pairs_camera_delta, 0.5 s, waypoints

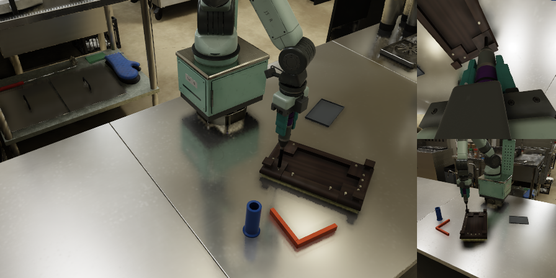R 216 -34 1078, 1 75 66, -73 46 -51, 33. Camera 882, 0 -76 -65

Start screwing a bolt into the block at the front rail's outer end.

position x=+1 y=+2 z=+3 rotation rx=-0.5 ry=-0.3 rz=+0.4 grip=-10
